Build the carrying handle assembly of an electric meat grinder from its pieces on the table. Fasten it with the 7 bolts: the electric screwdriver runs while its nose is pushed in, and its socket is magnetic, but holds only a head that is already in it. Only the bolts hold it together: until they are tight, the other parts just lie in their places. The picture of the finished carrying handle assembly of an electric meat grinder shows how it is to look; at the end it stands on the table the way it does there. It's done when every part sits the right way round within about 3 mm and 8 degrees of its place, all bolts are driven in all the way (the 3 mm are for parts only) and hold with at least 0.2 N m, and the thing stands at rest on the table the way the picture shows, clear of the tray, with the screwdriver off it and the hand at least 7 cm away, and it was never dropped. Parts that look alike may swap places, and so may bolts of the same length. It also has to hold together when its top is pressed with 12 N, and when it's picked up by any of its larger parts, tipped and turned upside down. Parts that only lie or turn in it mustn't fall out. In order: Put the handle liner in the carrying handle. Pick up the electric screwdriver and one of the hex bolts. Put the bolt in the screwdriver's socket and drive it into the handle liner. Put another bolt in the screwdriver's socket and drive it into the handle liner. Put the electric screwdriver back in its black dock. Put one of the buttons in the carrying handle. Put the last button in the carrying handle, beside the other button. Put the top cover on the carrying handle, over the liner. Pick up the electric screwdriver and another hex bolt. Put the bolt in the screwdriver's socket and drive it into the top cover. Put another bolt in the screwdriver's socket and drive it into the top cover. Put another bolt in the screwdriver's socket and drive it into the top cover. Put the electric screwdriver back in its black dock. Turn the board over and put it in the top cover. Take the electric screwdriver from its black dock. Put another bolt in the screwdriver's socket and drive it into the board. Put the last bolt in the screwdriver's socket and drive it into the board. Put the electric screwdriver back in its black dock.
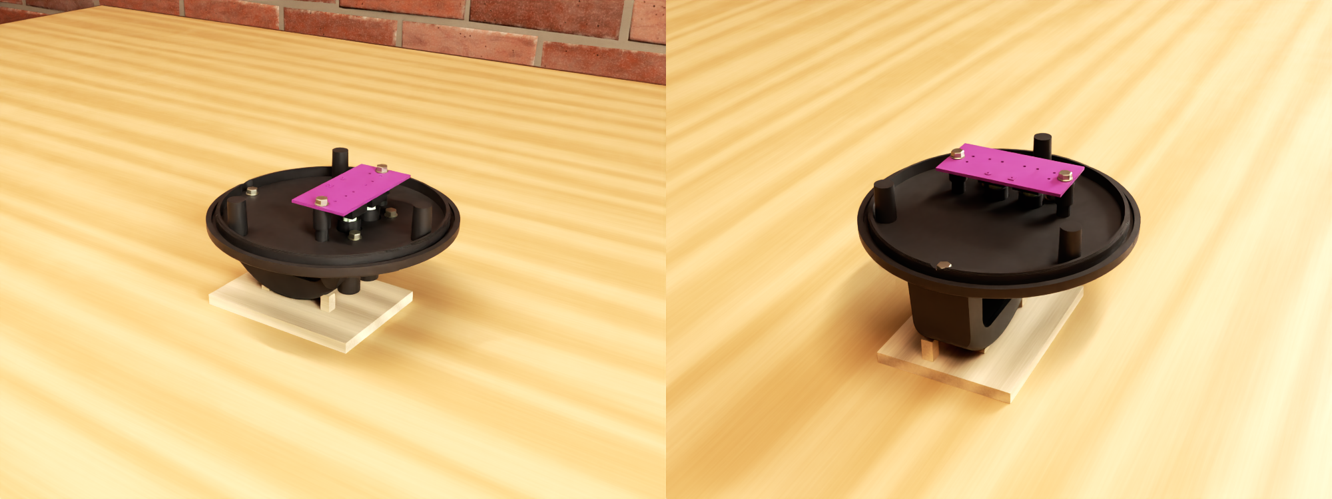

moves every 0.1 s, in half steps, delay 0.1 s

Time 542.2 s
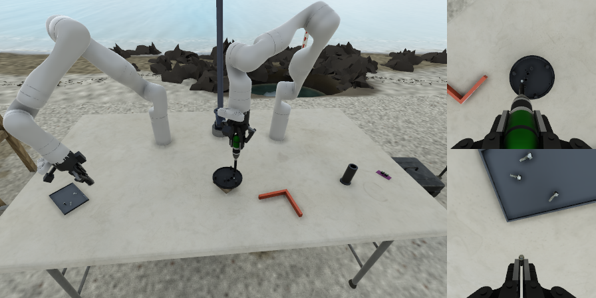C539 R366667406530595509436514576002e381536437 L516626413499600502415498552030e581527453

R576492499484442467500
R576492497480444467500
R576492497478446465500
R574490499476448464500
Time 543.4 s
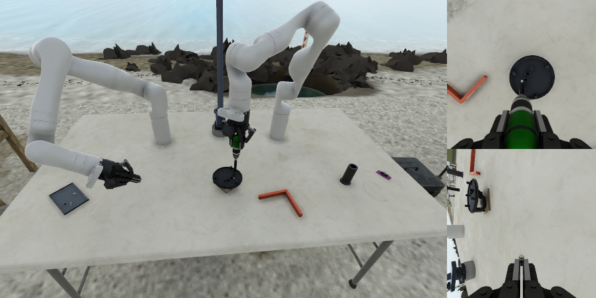C539 R419663400577559525457576452002e360554434 L516626413499600502415498552030e581527453

R576488497458466459500 L498498500
R572490496459468457500 L492494500500498500500
R574490497457470457500 L482488497500494500500
R576490497455472457500 L468480494500488500500
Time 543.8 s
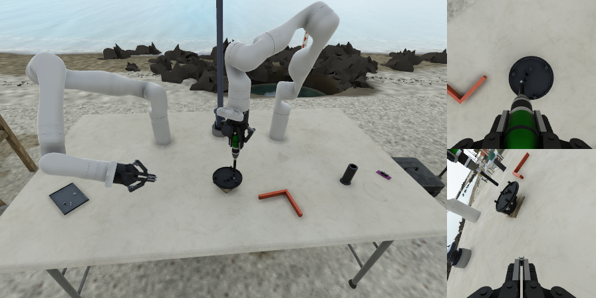C539 R435660399585544529491566426002e355563432 L515625413499600502414498551030e580527453

R576488497455476457500 L452472491500480498500
R574490497453480457500 L435464488500474498500
R574490497453482457500 L423458485500470500500
R574492499456484459500 L419458483498468500500
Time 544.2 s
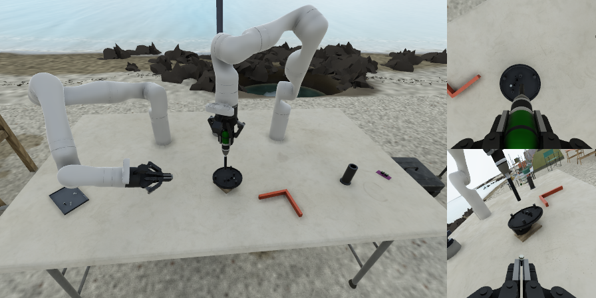C539 R452657397591527532522534409002e349580428 L503618411499600502407498536030e571529451

R574492501460488463500 L419462483498470500500
R572494506468492472500 L425474485500474500500
R567496512477496481500 L435484486500480502500
R553498513489498489500 L451496487498488502500
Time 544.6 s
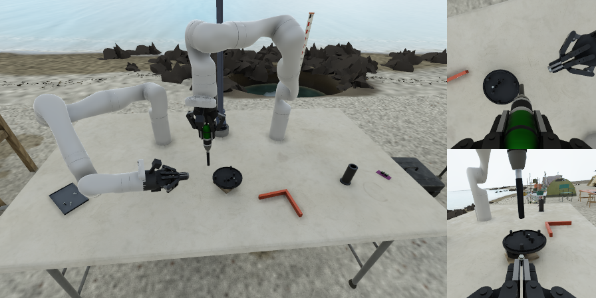C539 R468654398593514535535501406002e348597423 L487611408499600502401498515030e554536448

R539500512496500496500 L465502490498494500500
R527500510 L478506493
R518500507500500500500 L486504495
L494500498
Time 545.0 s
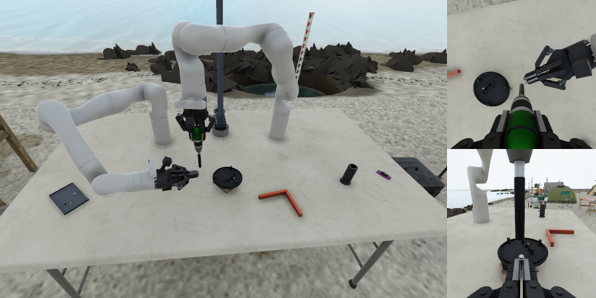C539 R477654401593511535536497407002e351601420 L480612406499600502401499511030e544542447

hold
hold
hold
hold
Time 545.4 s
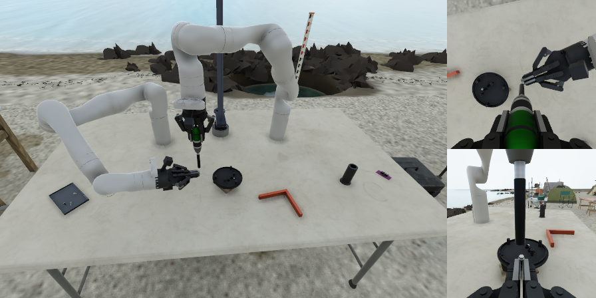C539 R477654401593511535536497407002e351601420 L479612405498600501401498511030e544542447

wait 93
L500500500
L498504498
L496510498
L496516498
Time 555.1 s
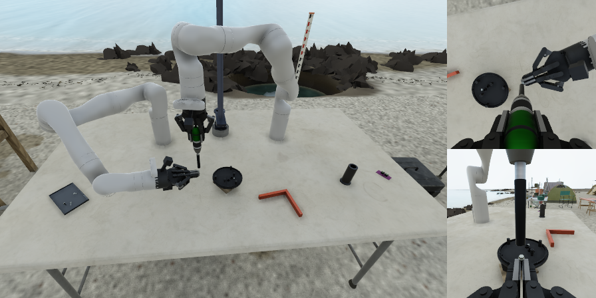C539 R477654401593511535536497407002e351601420 L479613405498600501401498511030e544542446

L496516498
L498512498
L500512500
L500512500
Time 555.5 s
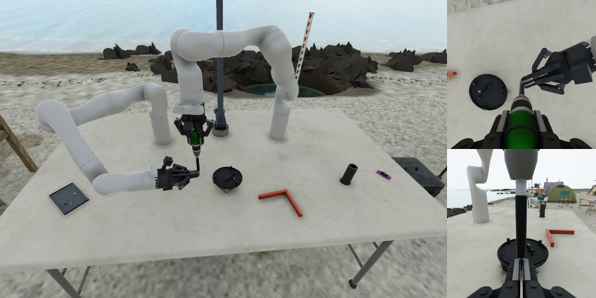C539 R477654401593512535536497407003e351601420 L479617405499600501401498511030e544543446

L500512500
R502496500 L500514500
L500514500
hold
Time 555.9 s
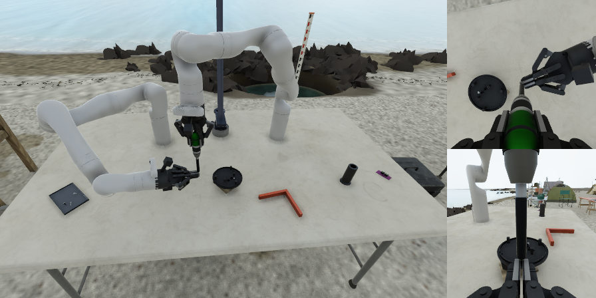C539 R477654401593512535536497407003e351601420 L479618405499600501401498511030e544543446

hold
hold
hold
L500502500
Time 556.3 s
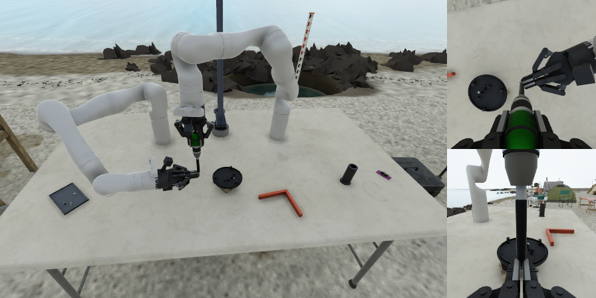C539 R477654401593512535536497407003e351601420 L479618405499600501401499511030e544543445

L500498500
L500498500
L498498500
hold
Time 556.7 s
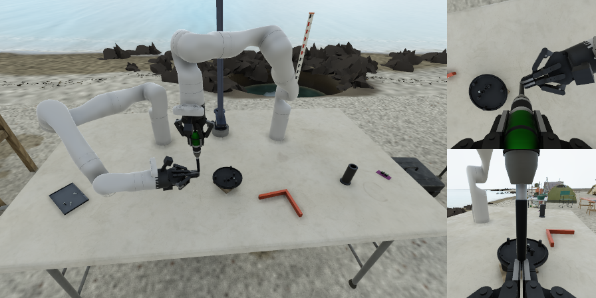C539 R477653401593511535536497407002e351601420 L479617405499600502401499511030e544543446

hold
hold
L500500500
Le499488512
hold
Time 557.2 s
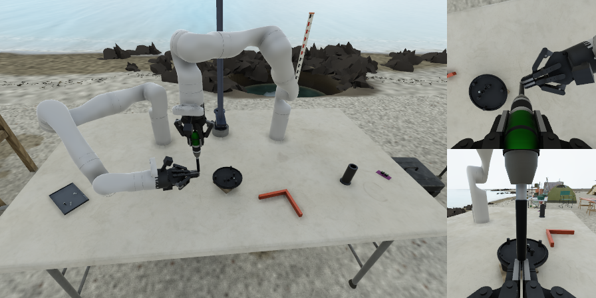C539 R477654401593511535536497407002e351601420 L479617405499600501401499511030e544543446

hold
hold
hold
hold
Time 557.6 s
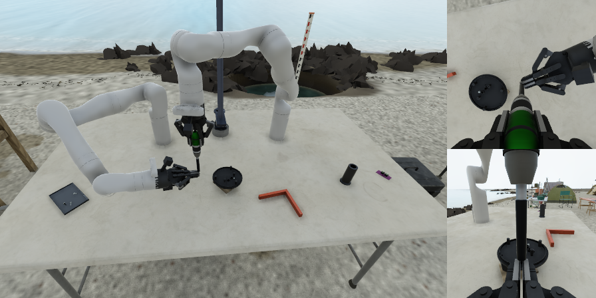C539 R477654401593511535536497407002e351601420 L479617405499600501401499511030e543543446

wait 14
R500500500500500500540
R500500500500500500540
R500500500500500500540
R500500500500500500540
R500500500500500500530
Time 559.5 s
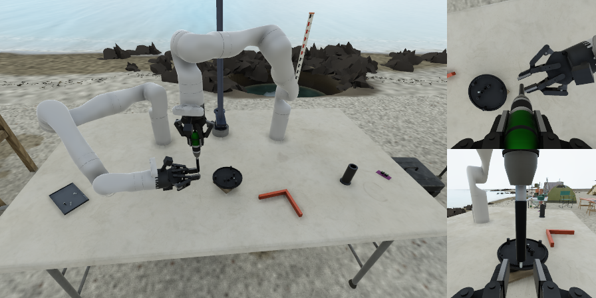C539 R477653401593511535536497407040e351601420 L478617405499600501401498511030e543543446

hold
hold
L500494500
L500488500
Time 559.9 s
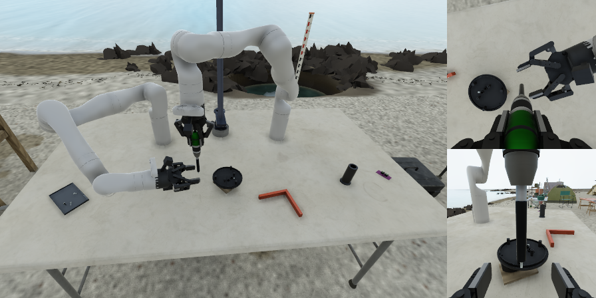C539 R477653401593511535536497407070e351601420 L479617405498600501401498511030e544543446

L500478500
L500470500
L500472500
L500478500
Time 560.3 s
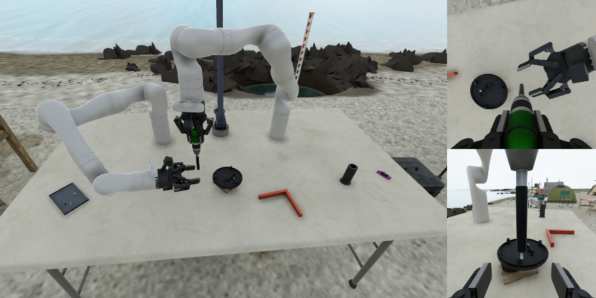C539 R477653401593511535536497407070e351601420 L479612405498600501401498511030e542542447

L500488500
hold
hold
hold
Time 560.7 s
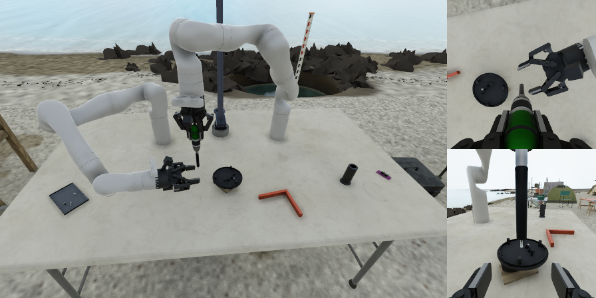C539 R477653401593511535536497407070e351601420 L479610405499600501401498511030e542543447

hold
hold
hold
hold
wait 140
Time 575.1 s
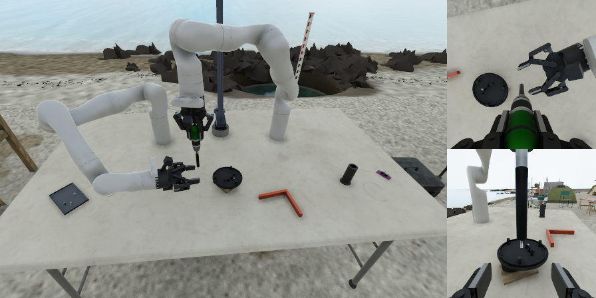C539 R477653401593511535536497407070e351601420 L479610405498600501401498511030e542543447

hold
hold
hold
hold
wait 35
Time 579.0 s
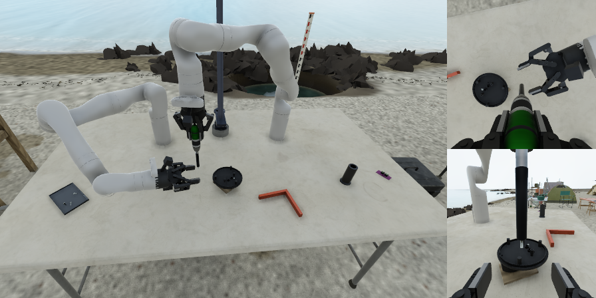C539 R477653401593511535536497407070e351601420 L479610405498600501401498511030e542543447

hold
hold
hold
hold
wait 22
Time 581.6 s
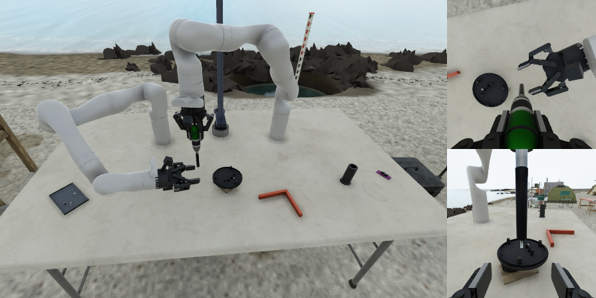C539 R477653401593511535536497407070e351601420 L479610405498600501401498511030e542543447

hold
hold
hold
hold
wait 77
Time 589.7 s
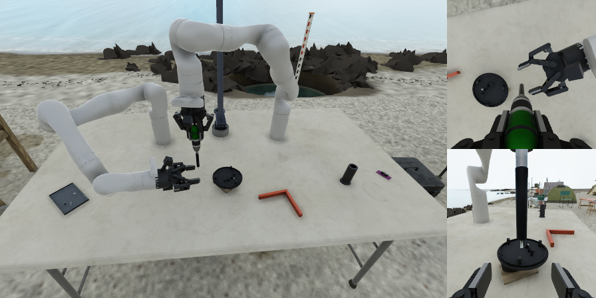C539 R477653401593511535536497407070e351601420 L479610405498600501401498511030e542543447

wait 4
L500498502
L504500506
L509504511
L521510517
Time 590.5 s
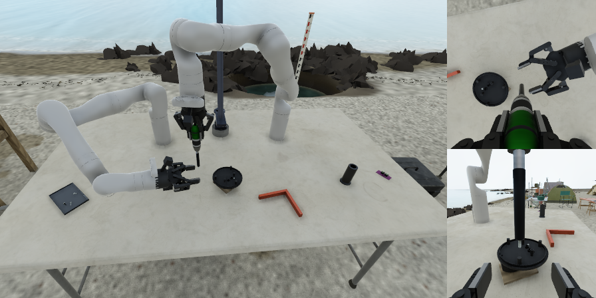C539 R477653401593511535536497407070e351601420 L479611406499600501401498511030e543541448

R502500500500500500460 L528516526500500502500
R508502502498500506460 L536520534
R518502507493498512460 L542522541
R533500516489494521460 L543528545
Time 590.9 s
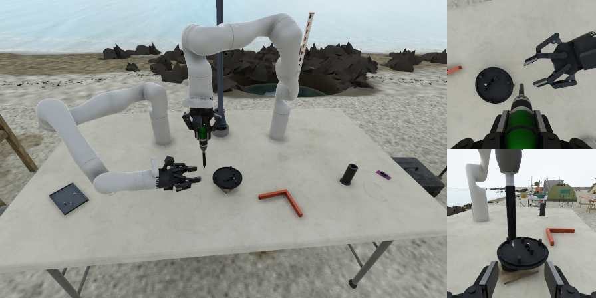C539 R478654401592514535536496407045e351600420 L486615412498600501401498511030e552535451

R549502523486490533473 L545530543500500500500e544462533
R562504528481488543500 L544534541
R568508530479488549500 L540534539
R564512530479488545500 L532534532
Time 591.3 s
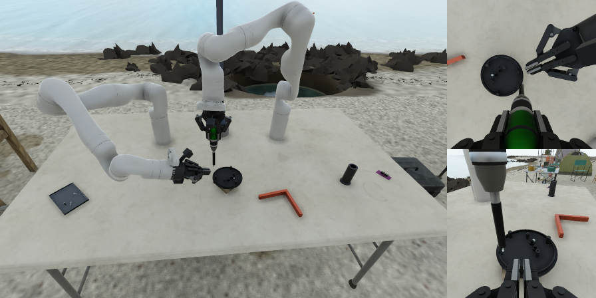C539 R490655407582541539544496410004e365580415 L495622421498600500401497511030e562527457

R553518523482492537500 L525532522
R537528514488494525500 L515528513
R525532512493496514500 L506522506500500500500
R514534505 L500514502
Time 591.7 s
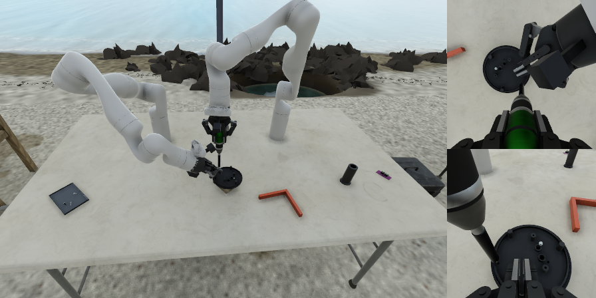C539 R501660412567564538551498414004e392559413 L499630425497600500401497511030e566524459

R510528505 L500510500
R504524502
R502516502 L500500500
R502510502
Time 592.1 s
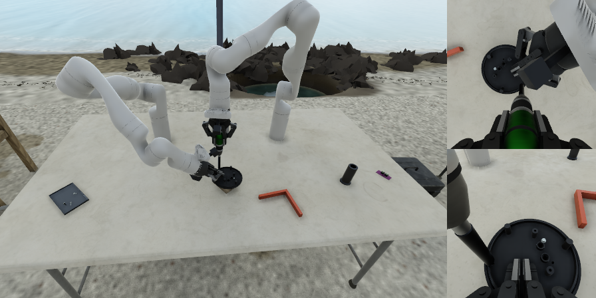C539 R502665412567564537551497414004e393562411 L499631425498600500401498511030e566525459

R502512502500500502497
hold
R502514502
R502514504502500500500
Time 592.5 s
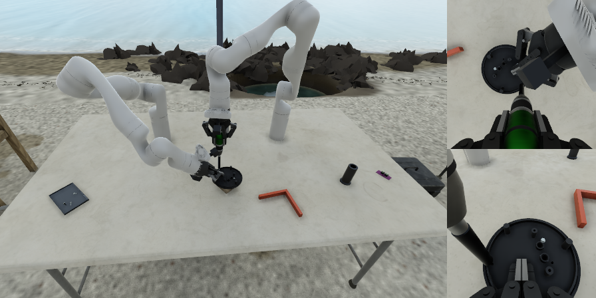C539 R503665412566565537551497414000e394562411 L499631425498600500401498511030e566525459

hold
hold
hold
hold
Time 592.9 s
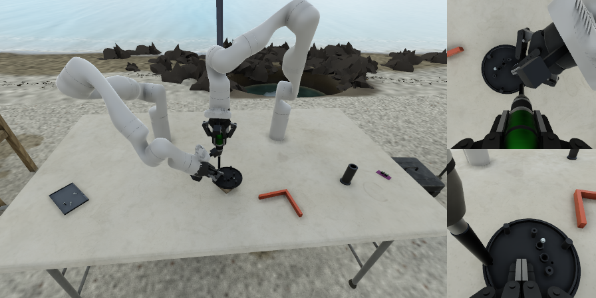C539 R503665412567564537551497414000e393562411 L499631425498600500401498511030e566525459

hold
hold
hold
hold
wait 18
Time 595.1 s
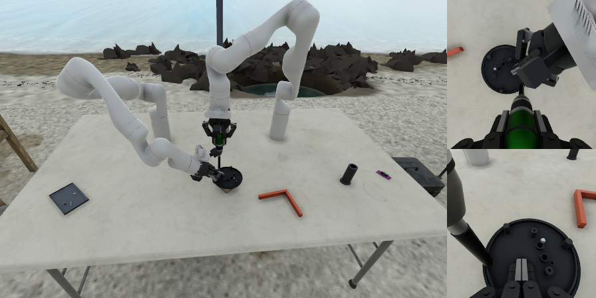C539 R503665412567564537551497414000e393562411 L499631425498600500401498511030e566525459

hold
hold
hold
hold
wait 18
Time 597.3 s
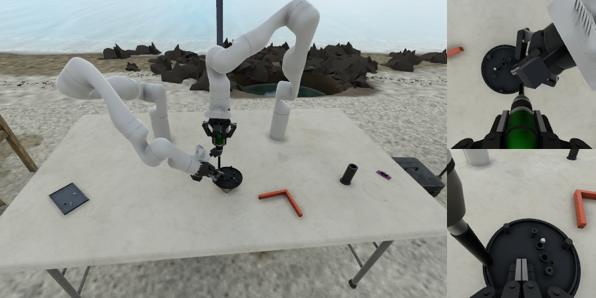C539 R503665412567564537551497414000e393562411 L499631425498600500401498511030e566525459

hold
hold
hold
hold
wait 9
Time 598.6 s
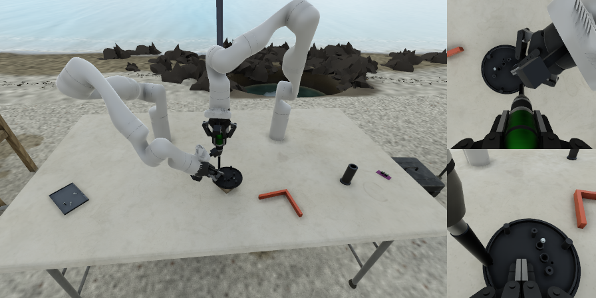C539 R503665412567564537551497414000e393562411 L499631425498600500401498511030e566525459

hold
hold
hold
hold
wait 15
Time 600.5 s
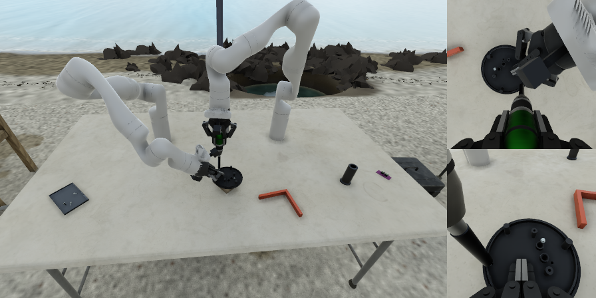C539 R503665412567564537551497414000e393562411 L499631425498600500401498511030e566525459

hold
hold
hold
hold
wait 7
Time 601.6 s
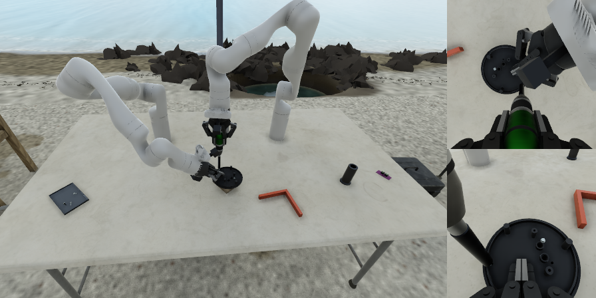C539 R503665412567564537551497414000e393562411 L499631425498600500401498511030e566525459

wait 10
L502500500
L502502500
L504504500
L502504500
